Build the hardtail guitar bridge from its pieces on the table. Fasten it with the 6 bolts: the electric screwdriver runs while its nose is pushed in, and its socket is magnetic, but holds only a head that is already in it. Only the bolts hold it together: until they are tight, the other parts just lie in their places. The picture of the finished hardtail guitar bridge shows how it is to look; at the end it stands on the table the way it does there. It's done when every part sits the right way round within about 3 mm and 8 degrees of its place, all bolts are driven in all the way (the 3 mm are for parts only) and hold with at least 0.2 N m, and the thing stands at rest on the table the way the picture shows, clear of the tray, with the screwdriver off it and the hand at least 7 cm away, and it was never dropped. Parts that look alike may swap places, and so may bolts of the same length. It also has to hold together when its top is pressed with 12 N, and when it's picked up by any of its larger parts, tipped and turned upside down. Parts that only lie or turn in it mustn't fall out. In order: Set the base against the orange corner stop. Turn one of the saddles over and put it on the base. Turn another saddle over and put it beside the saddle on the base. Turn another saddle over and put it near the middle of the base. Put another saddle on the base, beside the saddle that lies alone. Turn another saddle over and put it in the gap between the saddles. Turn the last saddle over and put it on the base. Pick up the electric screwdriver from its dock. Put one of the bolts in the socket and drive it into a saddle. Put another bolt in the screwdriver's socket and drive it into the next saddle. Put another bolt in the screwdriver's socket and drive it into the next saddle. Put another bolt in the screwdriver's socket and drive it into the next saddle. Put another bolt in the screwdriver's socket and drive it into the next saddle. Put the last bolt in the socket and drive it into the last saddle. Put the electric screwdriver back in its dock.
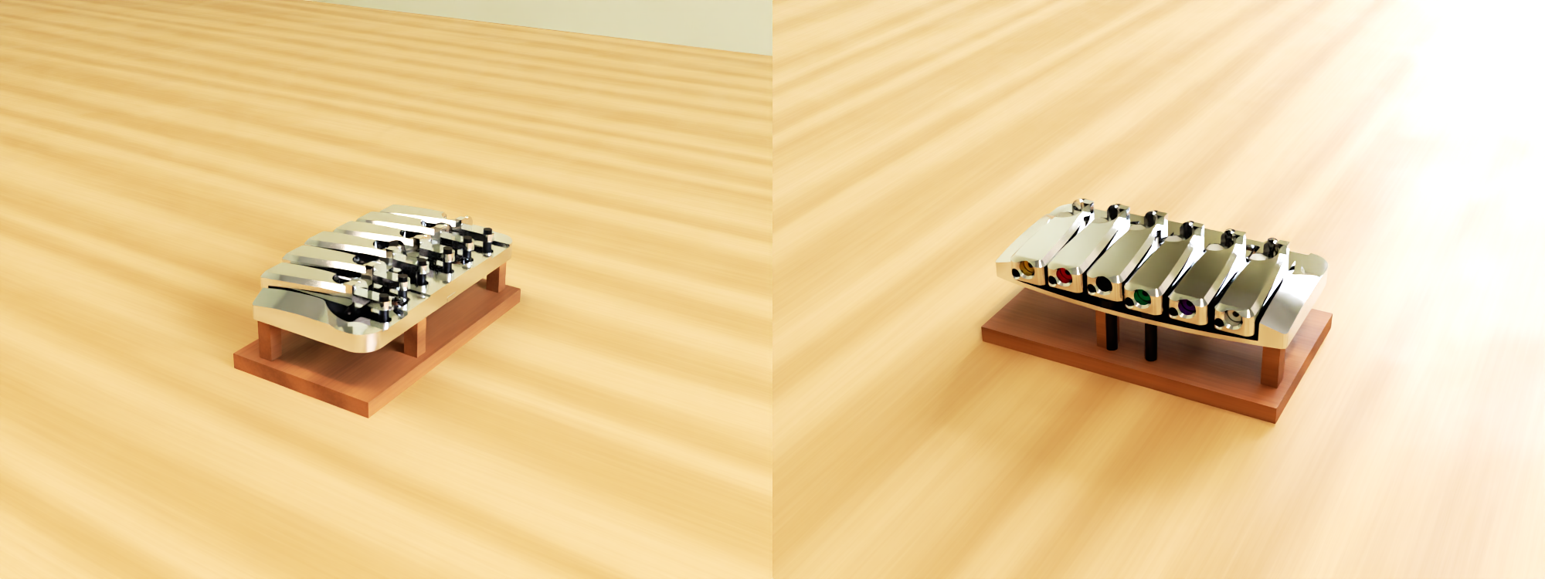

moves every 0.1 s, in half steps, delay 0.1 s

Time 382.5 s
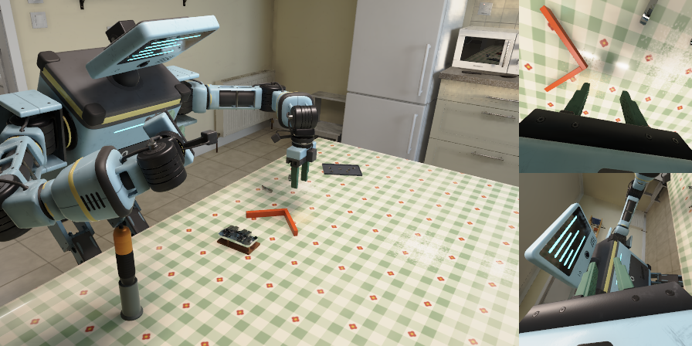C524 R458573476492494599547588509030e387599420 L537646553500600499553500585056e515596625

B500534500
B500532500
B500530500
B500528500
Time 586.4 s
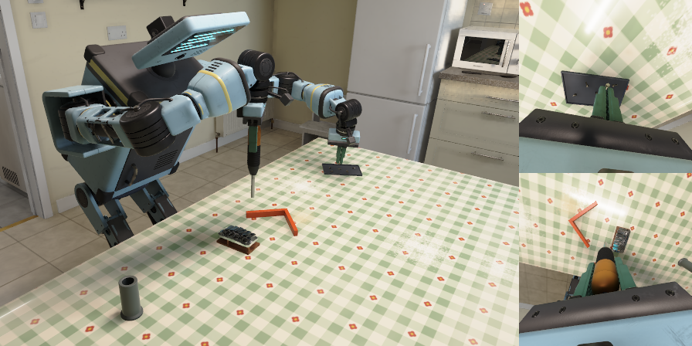C524 R498603509500600500490500401034e440576468 L575656612495599512401493515002e527595663

L431498415470510516500e500500498
L431498415470510516500
L433498412470510516500
L431502413470508516500
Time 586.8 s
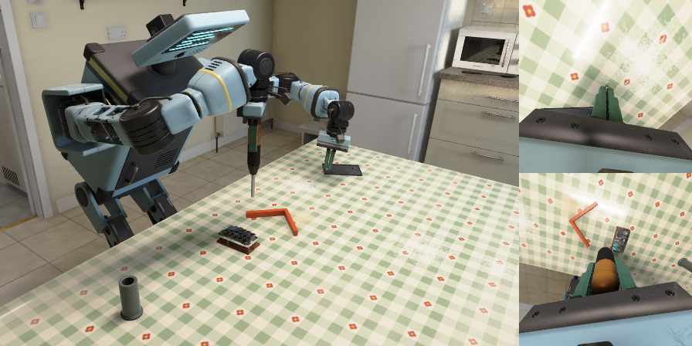C524 R498603509500600500490500401034e439576467 L559655591483598490404486526002e527596662

L435496410468508515500
L435494410467508513500e507508489
L435494412467508513500
L435494410467508513500
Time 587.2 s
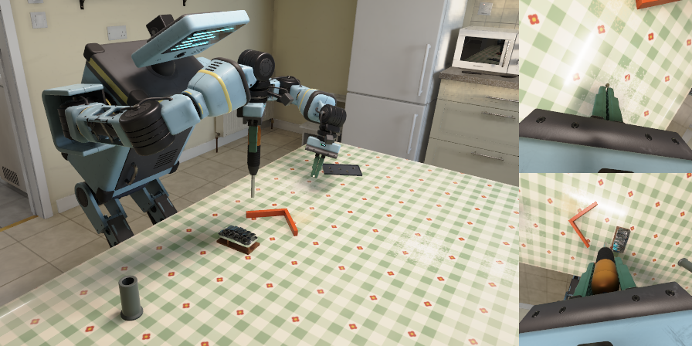C524 R498603509500600500490500401034e440577468 L546655574474592472407484534002e529599659

L435492410467508511500
L433494412467508511500
L433494414467506509500
L434494416467506509500e504524473
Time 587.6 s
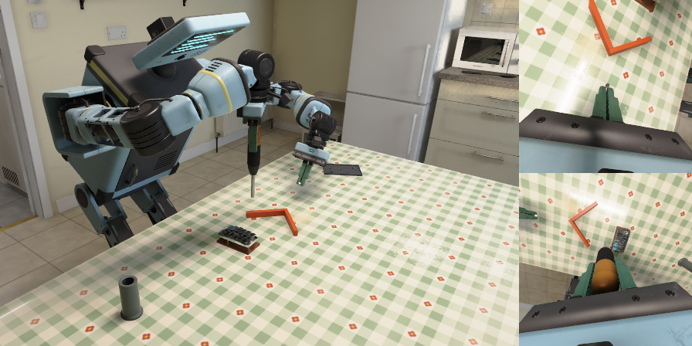C524 R498603509500600500490500401034e440577468 L532653555464581453411486543002e530604654

L436494418467506509500
L434494418467506509500
L432494419467504507500
L430492417467504507500e502536459
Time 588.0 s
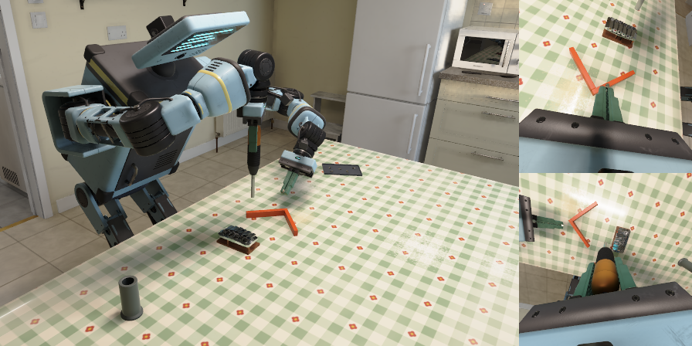C524 R498603509500600500490500401034e440576468 L516651535457562435414493550002e531611647

L432492417471504506500
L436490418477502505500
L445488427484500502500
L455486438492500501500
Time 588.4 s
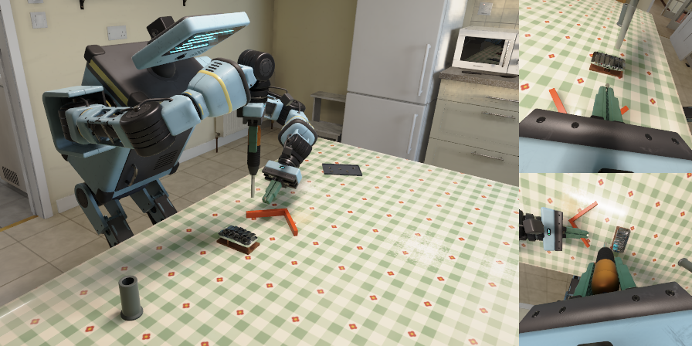C524 R498603509500600500490500401034e440576468 L504650519453549426415499553002e531617635

L467482452496500501500
L482484470
L492490487
hold
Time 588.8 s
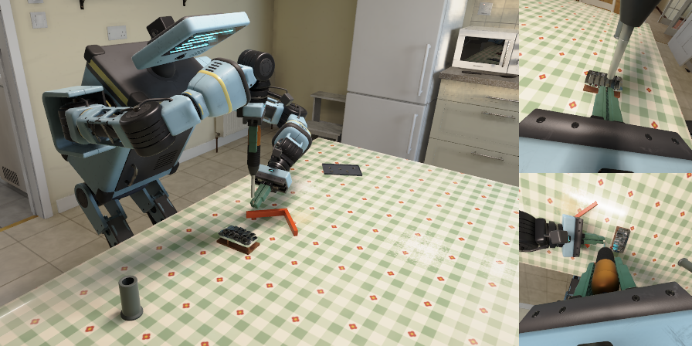C524 R498603509500600500490500401034e440576468 L498646510453547425415500553002e532617628

hold
L500498500
hold
hold
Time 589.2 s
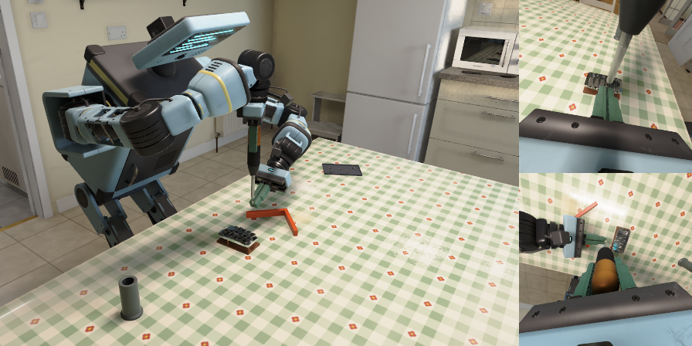C524 R498603509500600500490500401034e440576468 L498646510453547425415500553002e532617628

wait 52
L498498502
L498496502
L500496500
L500496500
L500494500
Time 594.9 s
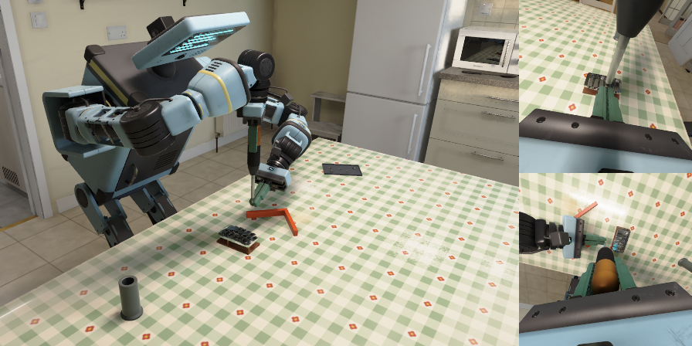C524 R498603509500600500490500401034e440576468 L498645510454547425415500553002e532616628

L498494500
L498496500
L500496502
L500496502
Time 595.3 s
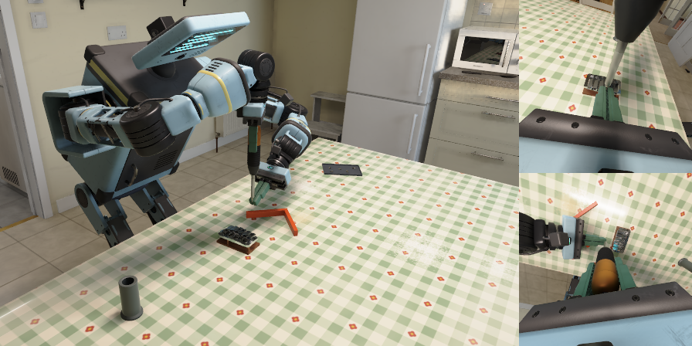C524 R498603509500600500490500401034e440576468 L498644510454547425415500553002e533616628

L500496500
L500496500
L500494500
L498494500
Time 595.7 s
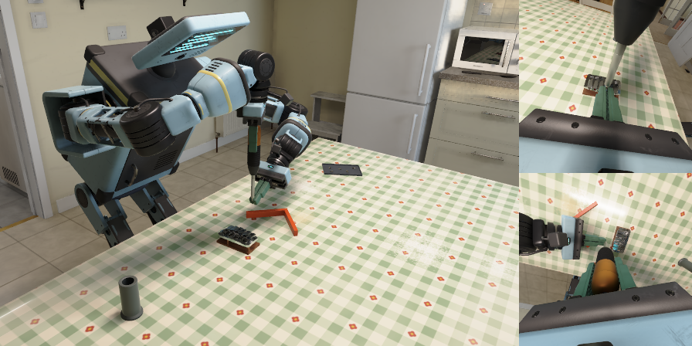C524 R498602509500600500490500401034e440576468 L498643510454547425415500553002e533615628

L500494500
L500492500
hold
R500498500 L500500500
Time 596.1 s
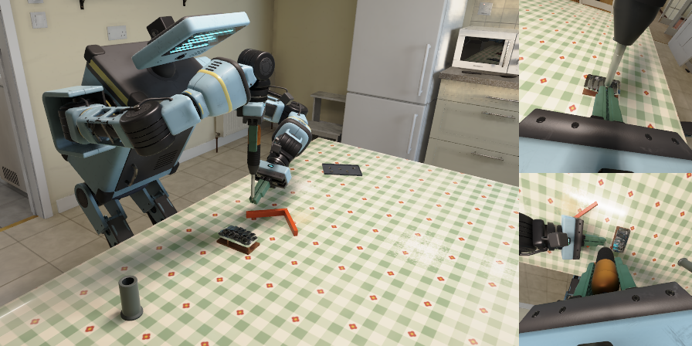C524 R498602509500600500490500401034e440576468 L498643510454548425415500553002e533615628

hold
hold
hold
hold
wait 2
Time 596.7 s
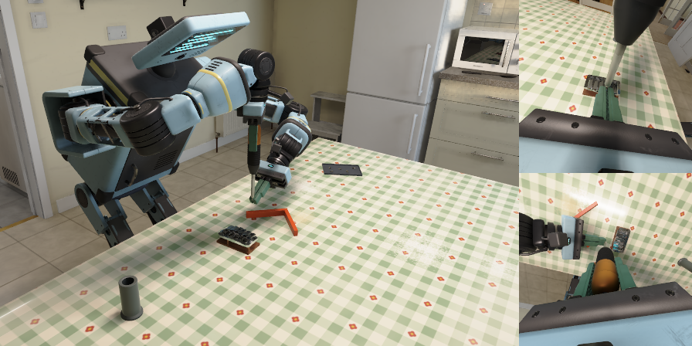C524 R498602509500600500490500401034e440576468 L498643510454547425415500553002e533615628

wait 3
R500496502
hold
R502496500 L498500500
R502496500
R500496502
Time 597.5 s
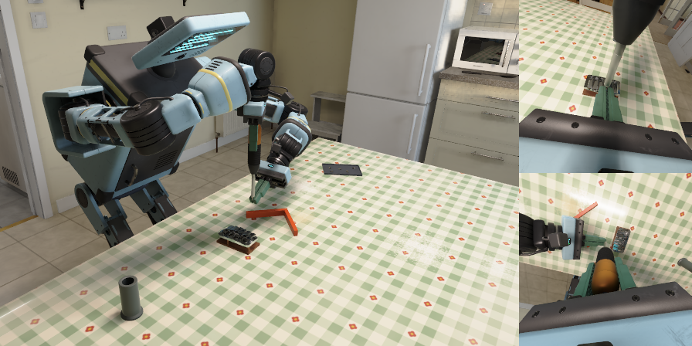C524 R498602509500600500490500401034e440576468 L498643510454547425415500553002e533615628

hold
R498496502
R496496503
R496498501
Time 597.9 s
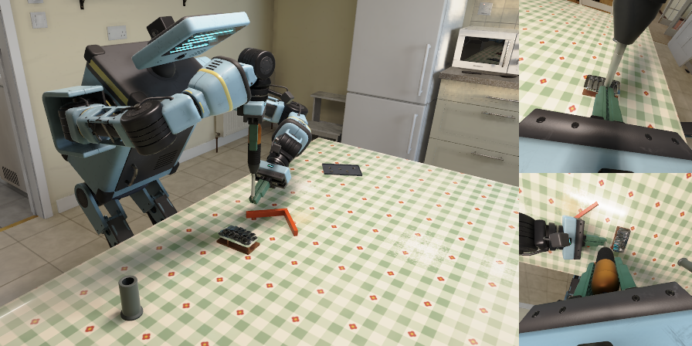C524 R498602510500600500490500401034e440576468 L498643510453547425415500553002e533615628

R498498498
R499496496
hold
R502498498
